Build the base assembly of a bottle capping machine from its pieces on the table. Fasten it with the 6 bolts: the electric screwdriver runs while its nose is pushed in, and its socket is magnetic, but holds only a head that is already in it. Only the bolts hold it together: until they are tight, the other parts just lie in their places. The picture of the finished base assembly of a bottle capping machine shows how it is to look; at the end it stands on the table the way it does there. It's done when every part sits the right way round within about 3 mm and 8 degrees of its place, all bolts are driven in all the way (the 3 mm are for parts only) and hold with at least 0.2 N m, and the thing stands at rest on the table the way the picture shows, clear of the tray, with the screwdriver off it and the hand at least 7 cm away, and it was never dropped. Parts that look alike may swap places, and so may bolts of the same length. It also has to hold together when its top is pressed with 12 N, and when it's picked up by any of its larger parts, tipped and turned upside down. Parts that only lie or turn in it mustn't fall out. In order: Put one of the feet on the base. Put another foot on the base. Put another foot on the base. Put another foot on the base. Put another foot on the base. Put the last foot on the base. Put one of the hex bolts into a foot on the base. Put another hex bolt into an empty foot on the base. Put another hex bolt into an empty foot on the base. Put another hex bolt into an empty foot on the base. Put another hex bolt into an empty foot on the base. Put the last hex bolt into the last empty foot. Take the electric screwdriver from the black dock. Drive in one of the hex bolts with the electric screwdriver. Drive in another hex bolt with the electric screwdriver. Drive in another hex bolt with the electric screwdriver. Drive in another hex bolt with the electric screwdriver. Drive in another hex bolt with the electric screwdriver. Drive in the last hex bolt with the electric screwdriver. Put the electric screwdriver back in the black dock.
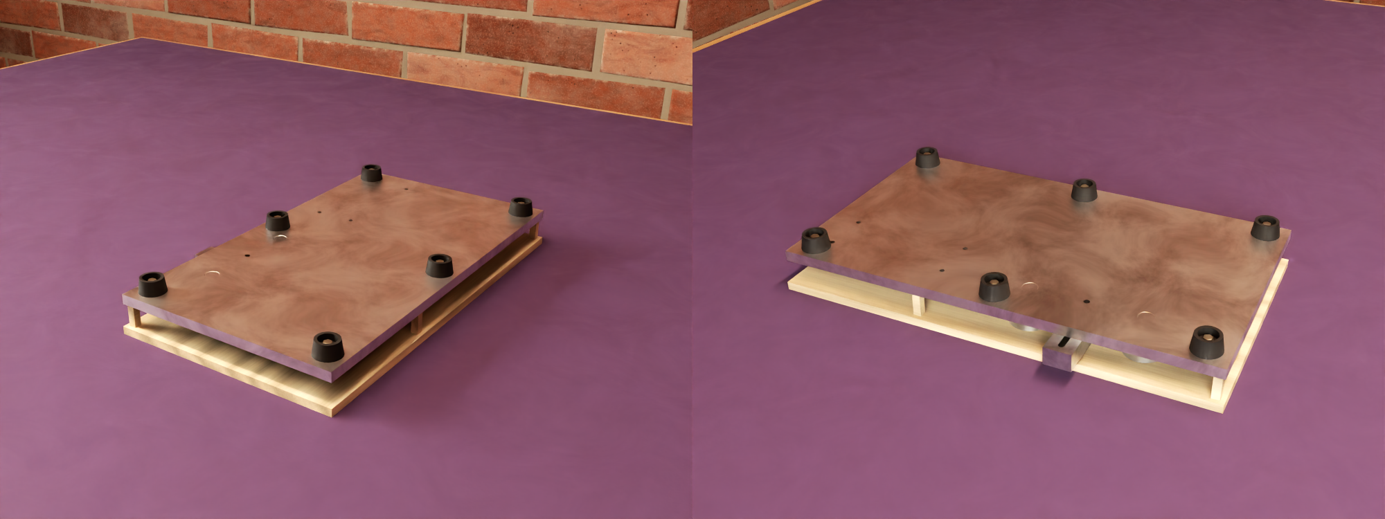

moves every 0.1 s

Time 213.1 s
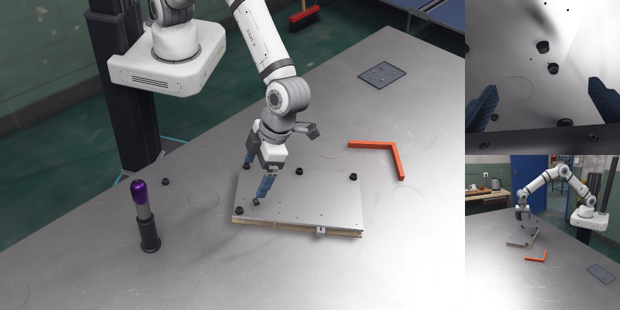C546 R515696426472595487523494403100e491596498

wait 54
R500499500500500500460
R500498500500500499460
R501496500500500497460
R501495500502499493460
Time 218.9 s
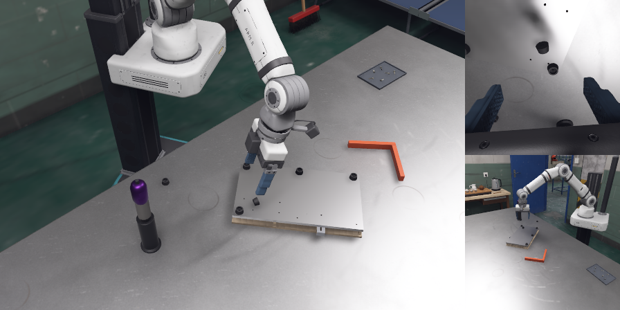C546 R515695426475596487522493403085e490595499

R501493499503498489460
R500494499504498485460
R500496499504497483461
R500499500505497481500
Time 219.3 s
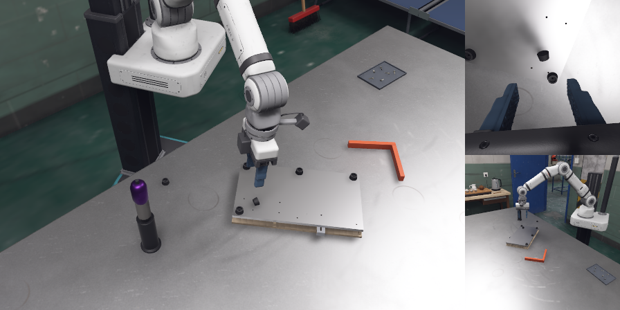C546 R515693426495600492525494403049e485593499

R501500499505497481500
R500502499506497481500
R501504499506497481500
R501506500506497481500
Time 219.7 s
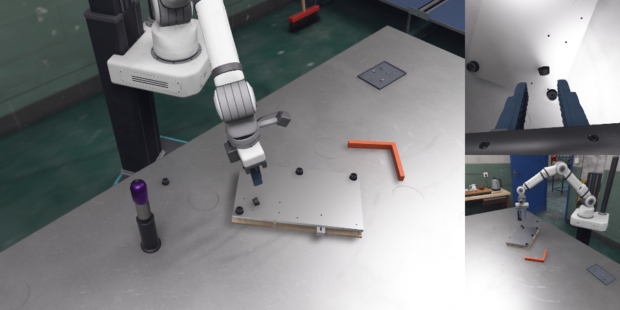C546 R515693425522598500527494404032e478593496

R501508500506497481500
R500510500506497482500
R500513499506497482500
R501518499506497481500
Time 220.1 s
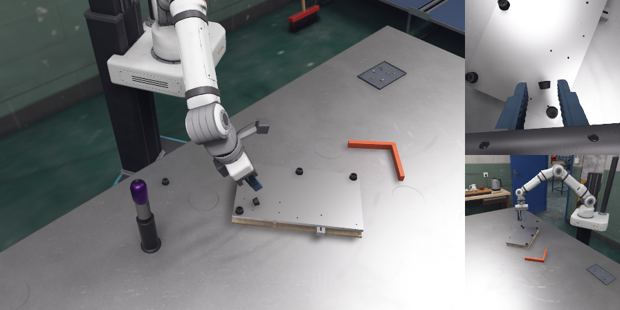C546 R514697425545589510530495405032e472598490

R501523500506498481500
R500527500506498484500
R500530500505498487500
R500528500504499491500
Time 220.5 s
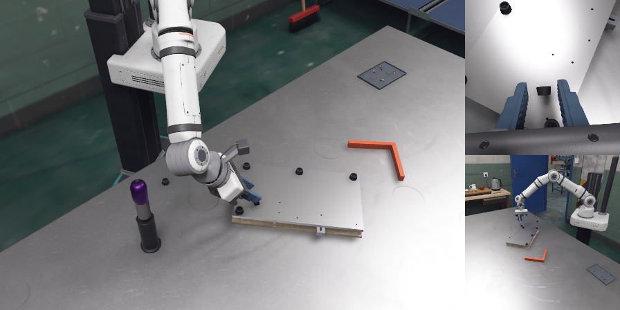C546 R514708425562577518532496405032e468609481

R501523501502499495500
R501515501
R500509501500500499500
R500504500
